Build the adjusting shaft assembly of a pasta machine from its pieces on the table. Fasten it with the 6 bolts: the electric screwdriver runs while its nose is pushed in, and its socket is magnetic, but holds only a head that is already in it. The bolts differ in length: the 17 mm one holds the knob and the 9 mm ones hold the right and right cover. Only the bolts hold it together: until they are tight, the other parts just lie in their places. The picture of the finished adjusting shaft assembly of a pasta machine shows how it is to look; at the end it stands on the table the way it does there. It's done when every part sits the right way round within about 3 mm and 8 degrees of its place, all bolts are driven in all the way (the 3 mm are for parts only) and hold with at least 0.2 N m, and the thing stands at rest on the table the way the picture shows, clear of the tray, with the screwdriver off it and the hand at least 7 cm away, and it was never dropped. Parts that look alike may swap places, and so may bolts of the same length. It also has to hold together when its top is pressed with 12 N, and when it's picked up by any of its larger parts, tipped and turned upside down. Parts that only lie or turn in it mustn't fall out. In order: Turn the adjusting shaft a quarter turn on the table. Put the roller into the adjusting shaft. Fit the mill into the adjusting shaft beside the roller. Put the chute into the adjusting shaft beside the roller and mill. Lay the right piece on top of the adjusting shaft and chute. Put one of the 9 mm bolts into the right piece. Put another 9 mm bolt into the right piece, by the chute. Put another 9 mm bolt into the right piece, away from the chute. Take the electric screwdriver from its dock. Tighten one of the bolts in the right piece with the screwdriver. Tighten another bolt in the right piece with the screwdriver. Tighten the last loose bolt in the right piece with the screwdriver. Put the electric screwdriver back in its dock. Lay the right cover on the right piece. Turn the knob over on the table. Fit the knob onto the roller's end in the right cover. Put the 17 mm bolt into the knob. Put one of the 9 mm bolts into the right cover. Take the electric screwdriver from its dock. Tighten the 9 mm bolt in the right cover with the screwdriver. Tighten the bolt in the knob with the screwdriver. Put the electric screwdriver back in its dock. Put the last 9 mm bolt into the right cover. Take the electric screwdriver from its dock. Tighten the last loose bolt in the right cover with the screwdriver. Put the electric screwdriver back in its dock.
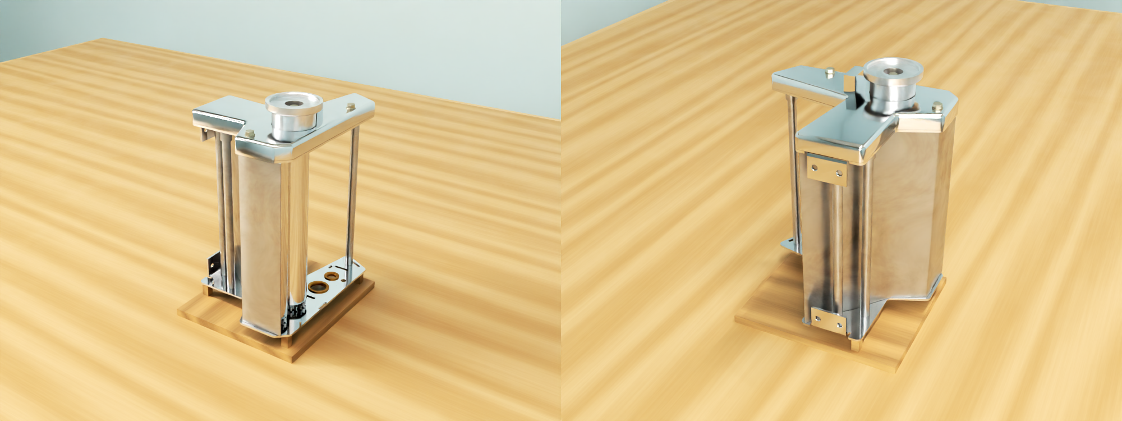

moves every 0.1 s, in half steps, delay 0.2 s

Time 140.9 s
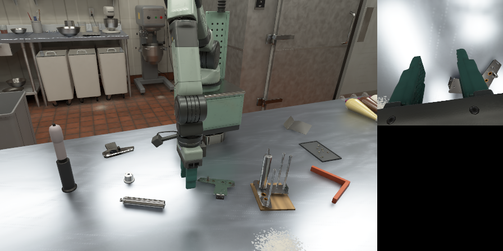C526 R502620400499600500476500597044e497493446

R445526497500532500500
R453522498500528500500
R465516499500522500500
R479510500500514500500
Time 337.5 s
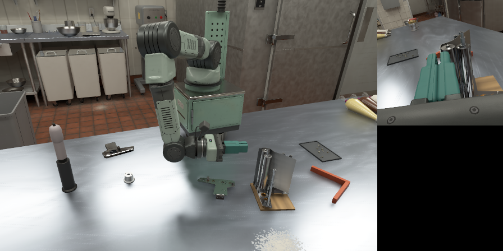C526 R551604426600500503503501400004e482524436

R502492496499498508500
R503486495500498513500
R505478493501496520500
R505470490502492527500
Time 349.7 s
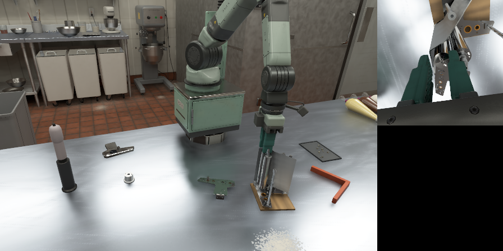C526 R565606424500600500504500400024e557479470

R500490500
R500480500
R500472500
R502468499
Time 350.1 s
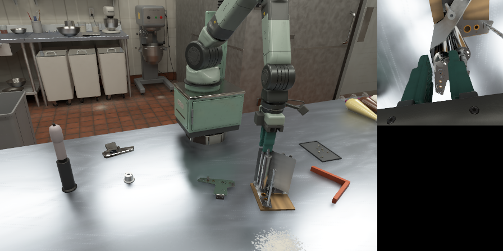C526 R565604424500600500504500400024e557479470

R502468499
R500474500
R500482500
R500492500
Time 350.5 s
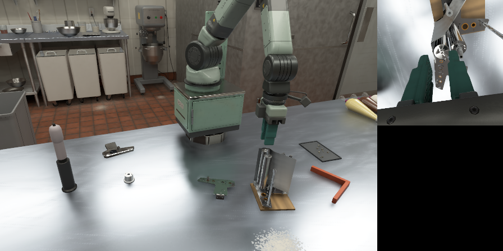C526 R565597424500600500504500400024e555475474

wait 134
R500500500500500500496
R500500500502498499500
R496498498503496497500
R492496496505490496500
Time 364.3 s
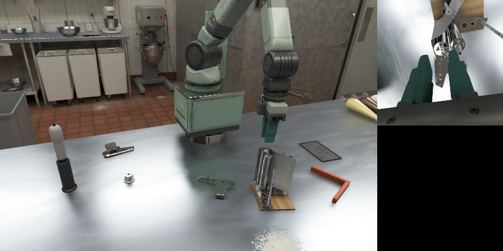C526 R565596424500600500504500400024e555474476

R488494492508482494500
R482492489509476489500
R478492487511472488500
R474494488511470485500
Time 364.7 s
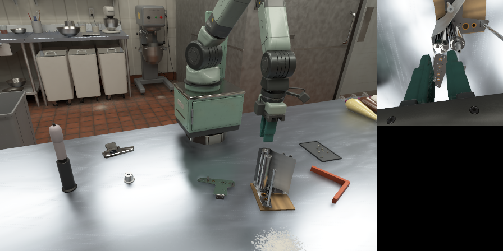C526 R564595423503600504512504401020e552474473

R473494489511468485500
R473494489510468484500
R475496492511468482500
R472502492511468482500
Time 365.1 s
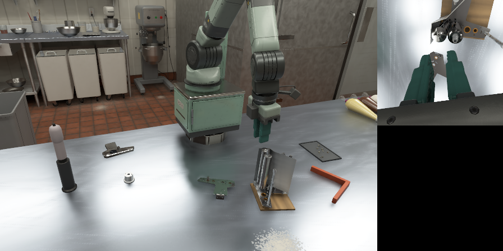C526 R558594421511598514534509406020e543475467

R472512492511468482500
R471524493511470482500
R469538497510470481500
R469554497510470481500
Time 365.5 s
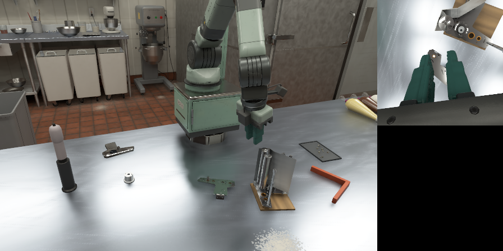C526 R552594419519595525557510418020e535478459

R470568499511470482500
R474578501509470482500
R474584504509470479500
R475582505507472481500
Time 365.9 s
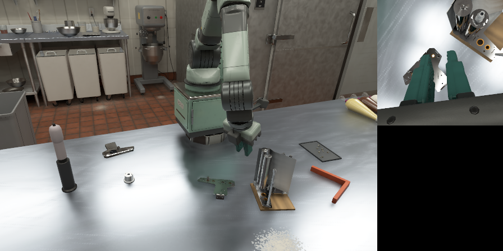C526 R546605418525589538575507434020e528489447

R478574505507476484500
R487556506507480486500
R491540505504486489500
R496522501500494494500
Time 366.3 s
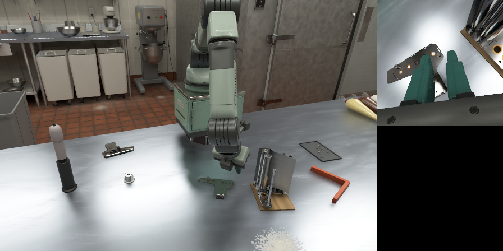C526 R541622419528583549587499451020e522505435

R497510500
hold
hold
R500500500
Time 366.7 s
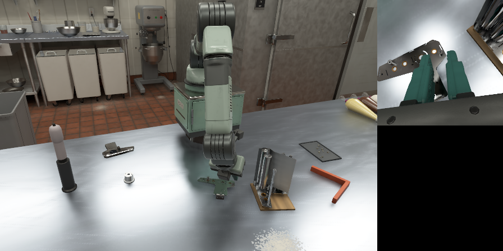C526 R540628420529580552590495457020e519512432

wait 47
R501502502
R502508506500498500500
R505516512
R509524516
R510530521
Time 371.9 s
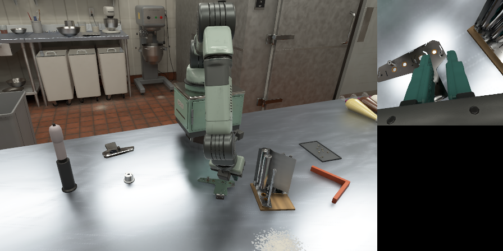C526 R540629421529580552590495458020e520512432

R511534522
R511532519
R510524515
R506516510
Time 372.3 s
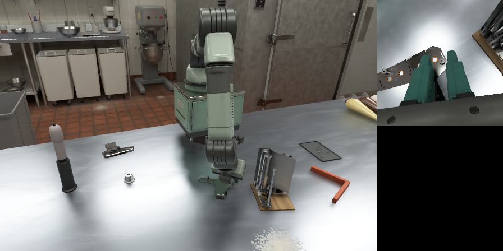C526 R542635425528580552591495458020e521515431

R502508506
R501504502
hold
R500500500500500500480
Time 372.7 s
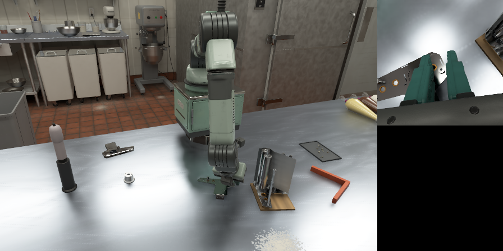C526 R543639427528580552591495458020e521517430

hold
hold
hold
hold
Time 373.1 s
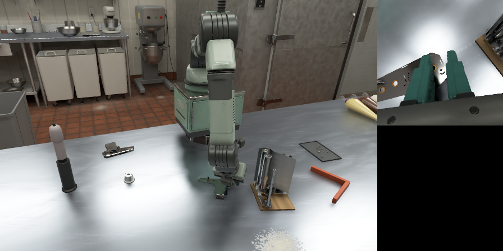C526 R543639427528580552591495458016e521518430

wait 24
R500496500
R500488497498498501500
R502476496498494501500
R503462495500488500500
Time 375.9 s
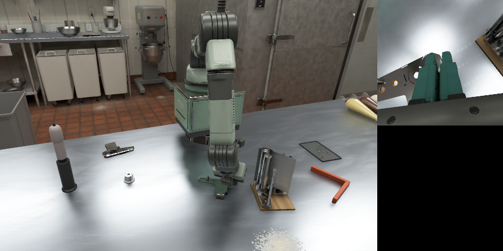C526 R543639427529580552591495458008e521517430

R503446495500480500500
R504436489498472501500
R504432486500468503500
R507428484500464503500
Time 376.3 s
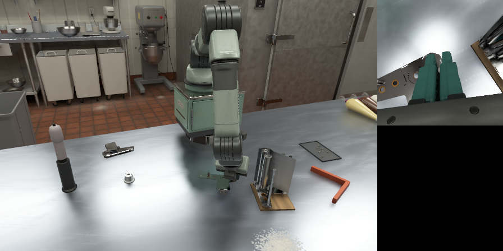C526 R544631426524581554594495466008e524511432

R507424484500462503500
R511424485500462503500
R515426487501464502500
R522430489501464502500
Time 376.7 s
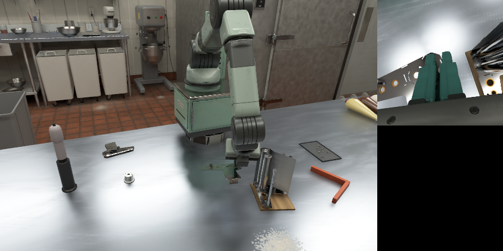C526 R545615423508582557600497492008e530502438

R528432487500464503500
R532440488500462503500
R532454488500462503500
R533466490501464504500
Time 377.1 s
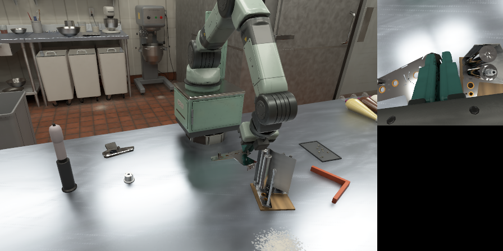C526 R550600420491582557598498519008e537496443

R536476490502464506500
R536484490504464505500
R538490492504462505500
R536494493504462505500
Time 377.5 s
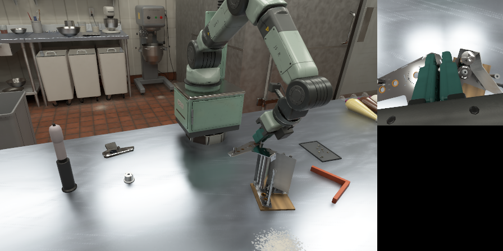C526 R557592417473581553589500545008e544495446

R536498493504464505500
R538502489504464505500
R536506490504464505500
R539508490504464505500
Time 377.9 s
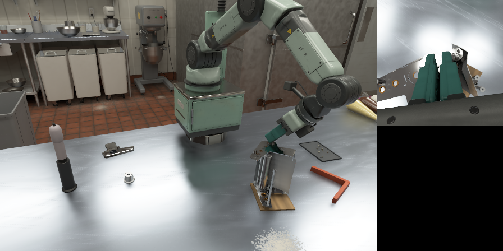C526 R565590416457578545573501568008e553499446

R538506489502464506500
R539506490504464507500
R540506492504466507500
R536506493504470505500
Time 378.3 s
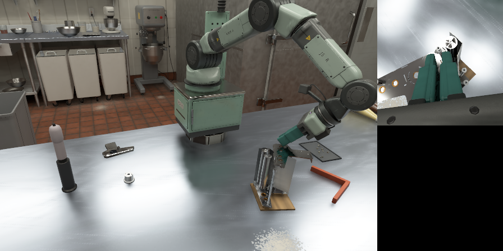C526 R573592413443575534552501585008e562505448

R526504494503476503500
R517502496503484503500
R509500498500492503500
hold
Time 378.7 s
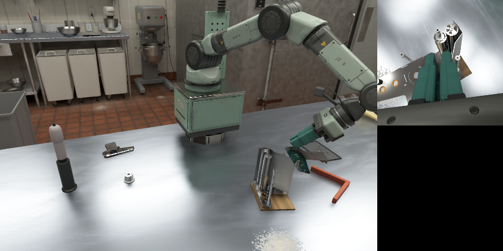C526 R580593412434572522532500595008e569511450

R499500498
R499500498500500500500
hold
hold
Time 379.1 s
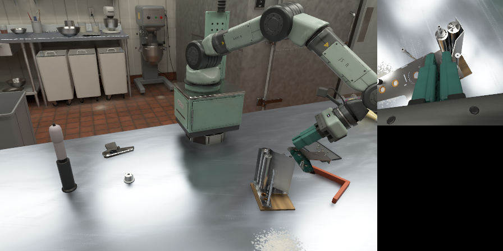C526 R582593411432571520528500596008e571511450

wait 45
R497500503
R491500508
R483500514
R474500525
R463500534500498500500
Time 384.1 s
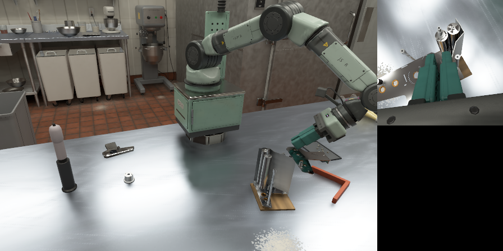C526 R581593412432571520528500596008e570510450

R454500542
R452502543
R458506541501500502500
R468508533
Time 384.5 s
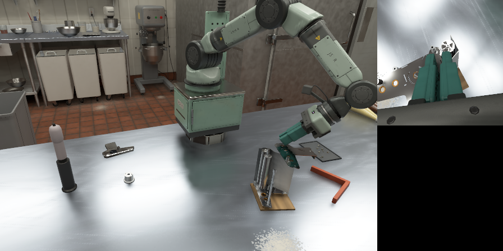C526 R573593419432571519527500596008e566502453

R480510520
R489510512
R497508505
R501504502
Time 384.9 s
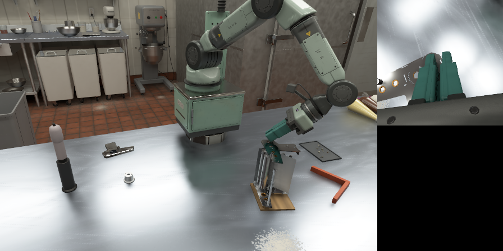C526 R566595426431570519527500596008e563497455

R500502500
hold
hold
hold
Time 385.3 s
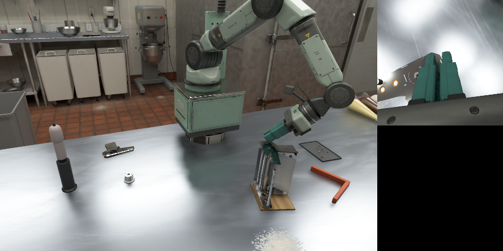C526 R565596427431570519527500596008e564497455

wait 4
R500502500
R502506499
R502508499
R500508500
R500508500
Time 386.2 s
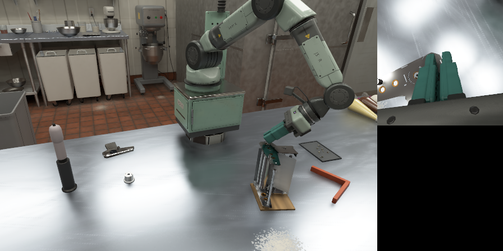C526 R565597426431570520527500596008e564497455

R500508500
R500506500
R502506499
R502508499
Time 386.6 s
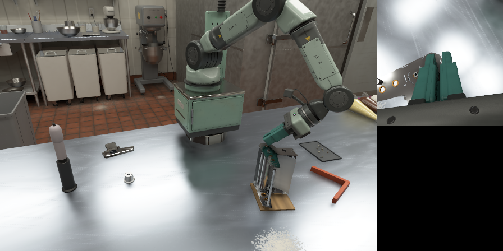C526 R565599426431570520527500596008e564498454

R500500500
hold
R500498500
hold
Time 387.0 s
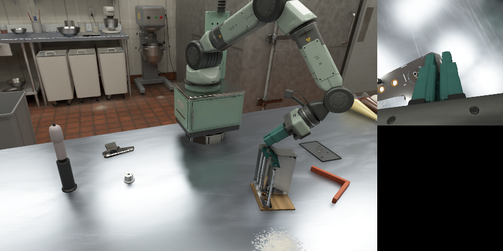C526 R565599426431570519527500596008e565499454

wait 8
R502500499
R502502499
hold
hold
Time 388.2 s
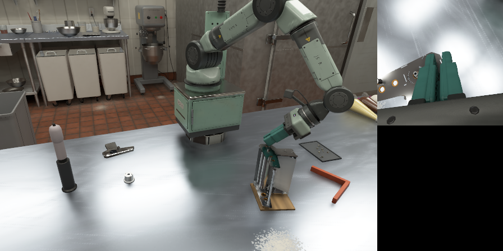C526 R565599426431570519527500596008e564499454

hold
R498502501
hold
R498500501
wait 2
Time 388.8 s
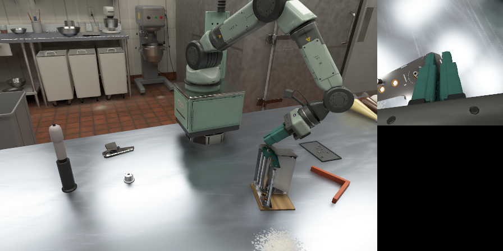C526 R565599426431570519527500596008e565499454

R499500498
hold
R500502497
R502502499
hold
R501500502
hold
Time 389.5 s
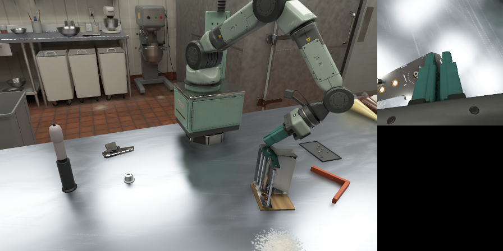C526 R565599426431570519527500596008e565499454

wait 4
Re512498511
hold
hold
hold
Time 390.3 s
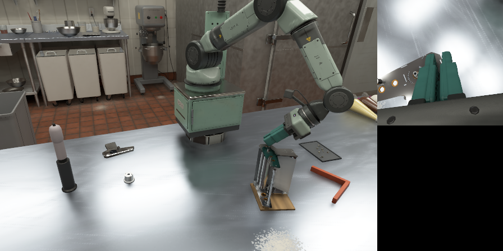C526 R565599426431570519527500596008e565499455

hold
R498500501
hold
R498500501
hold
R498502501
hold
R497500500
R499500498
R499502498
